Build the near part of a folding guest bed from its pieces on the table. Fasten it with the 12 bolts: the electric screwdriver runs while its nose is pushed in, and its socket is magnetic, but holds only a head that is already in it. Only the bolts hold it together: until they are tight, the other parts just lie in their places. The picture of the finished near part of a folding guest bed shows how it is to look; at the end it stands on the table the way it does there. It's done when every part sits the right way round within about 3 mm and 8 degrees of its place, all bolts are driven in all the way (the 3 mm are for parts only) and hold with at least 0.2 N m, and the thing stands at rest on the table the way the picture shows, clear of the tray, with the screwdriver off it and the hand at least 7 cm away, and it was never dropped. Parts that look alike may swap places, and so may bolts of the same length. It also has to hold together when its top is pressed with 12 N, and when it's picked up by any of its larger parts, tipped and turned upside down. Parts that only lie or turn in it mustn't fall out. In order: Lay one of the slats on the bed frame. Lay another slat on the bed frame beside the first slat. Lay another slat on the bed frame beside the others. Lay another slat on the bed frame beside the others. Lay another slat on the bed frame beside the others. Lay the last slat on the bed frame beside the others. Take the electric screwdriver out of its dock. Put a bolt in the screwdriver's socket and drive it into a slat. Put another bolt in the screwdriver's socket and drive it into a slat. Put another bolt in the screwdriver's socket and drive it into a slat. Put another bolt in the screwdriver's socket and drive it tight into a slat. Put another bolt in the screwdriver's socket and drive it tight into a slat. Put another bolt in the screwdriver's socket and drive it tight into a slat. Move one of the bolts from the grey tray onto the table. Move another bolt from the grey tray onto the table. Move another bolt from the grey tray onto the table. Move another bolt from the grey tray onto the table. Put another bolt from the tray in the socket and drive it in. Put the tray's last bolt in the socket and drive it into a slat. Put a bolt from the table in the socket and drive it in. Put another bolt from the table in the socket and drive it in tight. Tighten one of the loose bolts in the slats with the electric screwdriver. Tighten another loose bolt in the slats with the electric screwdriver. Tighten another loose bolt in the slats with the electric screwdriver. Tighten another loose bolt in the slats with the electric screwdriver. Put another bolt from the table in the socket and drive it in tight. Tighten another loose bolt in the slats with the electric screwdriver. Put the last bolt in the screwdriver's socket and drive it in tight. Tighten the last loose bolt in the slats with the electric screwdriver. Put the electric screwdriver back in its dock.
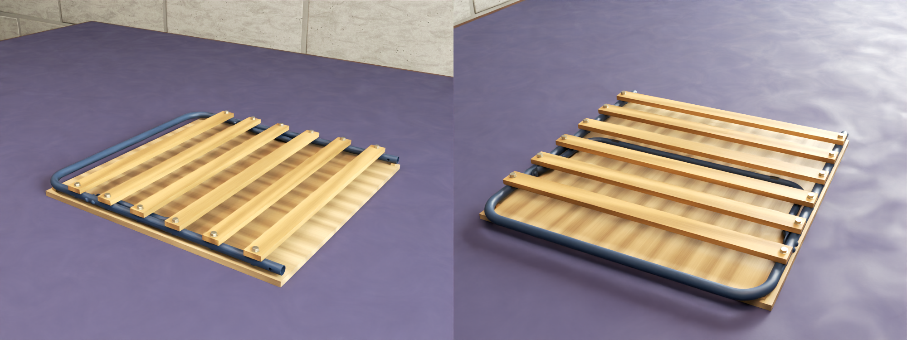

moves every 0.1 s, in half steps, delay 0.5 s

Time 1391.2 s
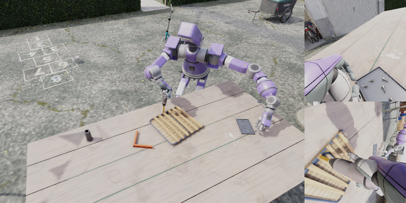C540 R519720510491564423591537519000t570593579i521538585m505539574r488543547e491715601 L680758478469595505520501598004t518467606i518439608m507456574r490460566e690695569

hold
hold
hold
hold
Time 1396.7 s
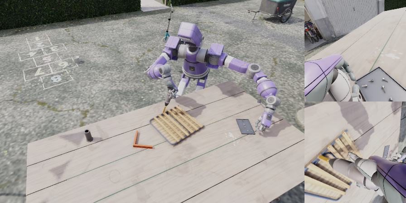C540 R530720514474551418577562515000t570593579i521538585m505539574r488543547e493716600 L680758477469595505520501598004t518467606i518439608m507456574r490460566e690695569

R448454483513498463500
R440456480515498457500
R442468481514500460500
R456478486510500469500
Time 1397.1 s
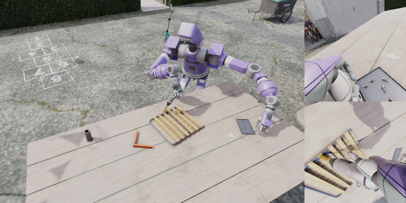C540 R534719515469544416570571512000t570593579i521538585m505539574r488543547e494715599 L680758477469595505520501598004t518467606i518439608m507456574r490460566e690695569

R472490491507500481500
R488496497505500491500
hold
R501498502
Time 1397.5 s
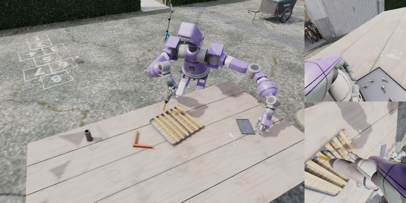C540 R524712512483558420585549517000t570593579i521538585m505539574r488543547e492710599 L680758477469595505520501598004t518467606i518439608m507456574r490460566e690695569

hold
hold
hold
hold
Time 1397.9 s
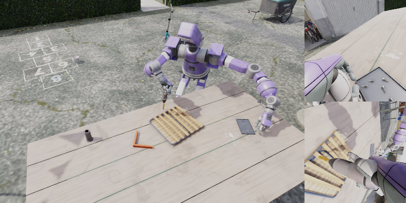C540 R519710510491563423591537519000t570593579i521538585m505539574r488543547e492709599 L680758477469595505520501598004t518467606i518439608m507456574r490460566e690695569

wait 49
L496502502500504500500
L490508502500512500500
L483514501500518500500
L479518501500524500500
L479520503502522499500
L484522503502516499500
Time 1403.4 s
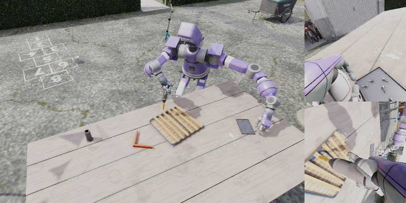C540 R519710510491563423591537519000t570593579i521538585m505539574r488543547e491709599 L679758478469595506521501598004t518467606i518439608m507456574r490460566e690695569

L492520502500510500500
L498514501
L501508502
L498504501
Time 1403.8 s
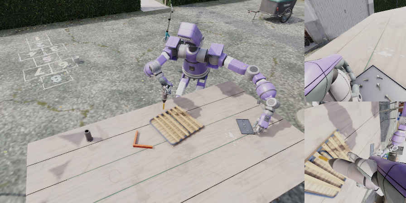C540 R519710510491563423591537519000t570593579i521538585m505539574r488543547e491709599 L675761478471595511536501593004t518467606i518439608m507456574r490460566e686697565

hold
L500500500
hold
hold
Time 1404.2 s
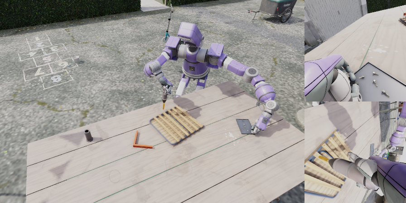C540 R519710510491563423591537519000t570593579i521538585m505539574r488543547e491709599 L675765479471595512540501592004t518467606i518439608m507456574r490460566e685699563

hold
L500502500
hold
L500502500
L500502500
L500504500
hold
L500500500
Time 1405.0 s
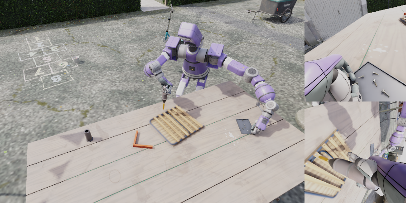C540 R519710510491563423591537519000t570593579i521538585m505539574r488543547e491709599 L674765479471595512540501592004t518467606i518439608m507456574r490460566e685699563

hold
L501500502i500499500
hold
hold
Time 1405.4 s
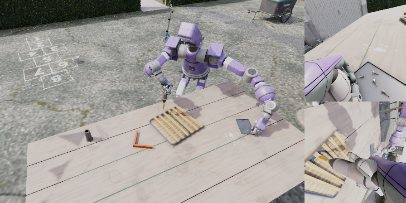C540 R519710510491563423591537519000t570593579i521538585m505539574r488543547e491709599 L674765478471595512540501592004t518467606i518439608m507456574r490460566e684700563

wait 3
L500504500
L500506500t500499500i500501500
Lt500497499i500502499r500500499
Lt500495498i500505498m500500497r500500497
L501506502
Lm500500497r500500497
L503500501i500502500m500500497r500500497
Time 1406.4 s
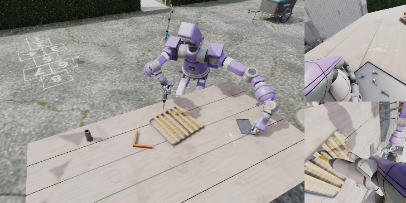C540 R519710510491563423591537519000t570593579i521538585m505539574r488543547e491709599 L674766479471595512540501592005t518467606i518439608m507456574r490460566e684700563

Lt500499500m500500497
L500504500t500498500i500501500m500500497r500500497
Li500502500m500500497r500499497
L500500500t500498500m500500497
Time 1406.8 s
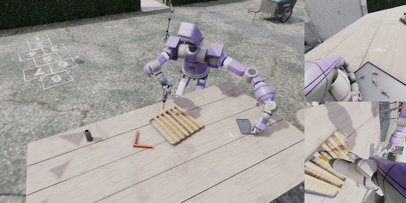C540 R518710510491563423591537519000t570593579i521538585m505539574r488543547e491709599 L674766478471595511540501592000t518463605i519443606m507456571r490460563e684700563

Lt500498499i500502500m500500497r500499498
L500498500t500497500r500499498
Lt500497499m500499498
Li500502499r500499499
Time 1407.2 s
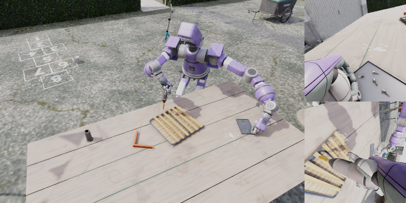C540 R519710510491563423591537519000t570593579i521538585m505539574r488543547e491709599 L674766478471595512540501592000t518461605i519445606m507456567r490460560e684700563

Li500503499r500499499
Lr500499499
L501504502
Lt500497499
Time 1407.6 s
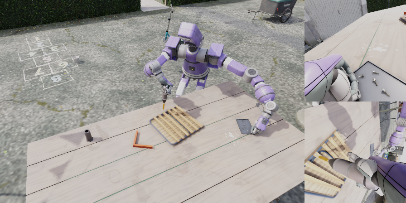C540 R519710510491563423591537519000t570593579i521538585m505539574r488543547e491709599 L674766478471595512540501592000t518460605i519446606m507456564r490458557e684700563

hold
hold
hold
Li501503498
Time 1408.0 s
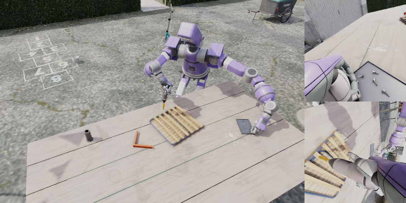C540 R519710510491563423591537519000t570593579i521538585m505539574r488543547e491709599 L674766478471595512540501592000t518460605i519446607m507455563r490457556e684700563

hold
hold
hold
hold
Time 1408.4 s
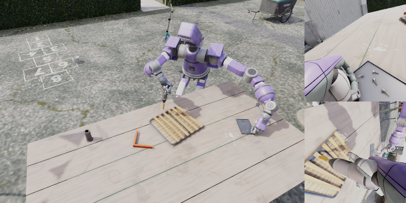C540 R519710510491563423591537519000t570593579i521538585m505539574r488543547e491709599 L674766479471595512540501592000t518459605i519446607m507455563r490457556e684700563

hold
L500498500t500498500i500502499r500500501
L500492500t500499500m500500501
L500484500m500500502r500501502
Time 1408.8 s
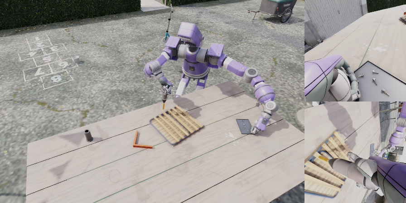C540 R519710510491563423591537519000t570593579i521538585m505539574r488543547e491709599 L674766479471595512540501592000t518459605i519446607m507455563r490457556e684700563

L500476500r500501502
L500468500m500500502r500501502
L500464500m500500502
L500474500r500500501
Lr500500501
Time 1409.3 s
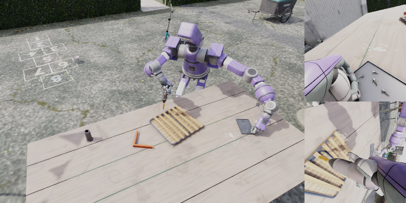C540 R519710510491563423591537519000t570593579i521538585m505539574r488543547e491709599 L675765479471595512540501592000t518459606i519446607m507455563r490457556e685699563

Lm500501501
L500500500
Li500502499r500500501
hold
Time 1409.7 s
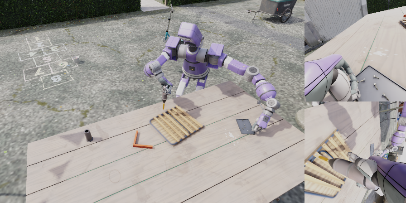C540 R519710510491563423591537519000t570593579i521538585m505539574r488543547e491709599 L675758478471595512540501592000t518459606i519446607m507456566r490458559e686697564

hold
Lm499500501
hold
hold
hold
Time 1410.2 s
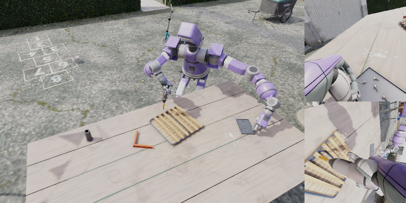C540 R519710510491563423591537519000t570593579i521538585m505539574r488543547e491709599 L674758478471595512540501592000t518459606i519446607m507456567r490458560e686697564

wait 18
L500498500
L494482507499506498500
L487462515499512498500
L475448527498524496500
L464446541497534495500
L452452554495546494500
L443464562495554494500
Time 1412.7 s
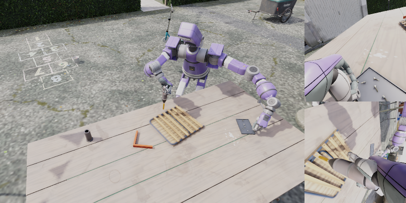C540 R519710510491563423591537519000t570593579i521538585m505539574r488543547e491709599 L674757479472595512541501591000t518459606i519446607m506457568r490458560e687696565

L437478568493560494500
L436486570493562494500
L437496572493562494500
L434504571492560497500
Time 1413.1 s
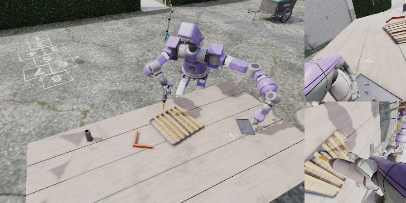C540 R519710510491563423591537519000t570593579i521538585m505539574r488543547e491709599 L667746487479597515561501579000t518459606i519446607m506457568r490458560e691692570

L433510574492562497500
L435512573490562498500
L437516572491562500500
L438522574492562502500
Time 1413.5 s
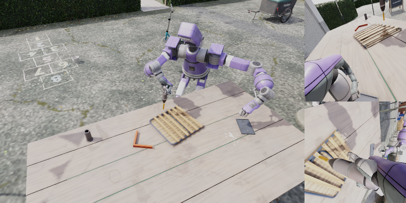C540 R519710510491563423591537519000t570593579i521538585m505539574r488543547e491709599 L655743502491598516589501546000t518459606i519446607m506457568r490458560e694691574

L439530571492560502500
L439536567490558502500
L442546565491556504500
L451552556494548505500
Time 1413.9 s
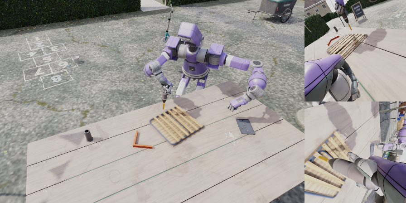C540 R519710510491563423591537519000t570593579i521538585m505539574r488543547e492709599 L641745517499599510600500502000t518459606i519446607m506457568r490458560e695690576

L466552540497534504500
L476552529496524502500
L487542515498514501500
L494532507e493502490
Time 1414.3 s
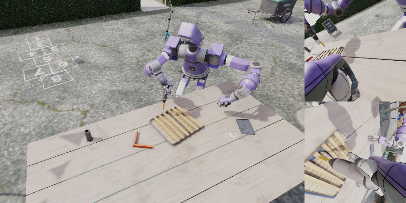C540 R519710510491563423591537519000t570593579i521538585m505539574r488543547e492709599 L629753532501600503592500460000t518459606i519446607m506457568r490458560e694692573

L498520501
L500510500498500501500
L501506502
hold
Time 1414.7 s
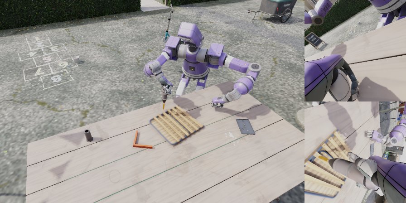C540 R519710510491563423591537519000t570593579i521538585m505539574r488543547e492709599 L623764538500600500582500443000t518459606i519446607m506457568r490458560e691695570

hold
hold
hold
Lt500499500
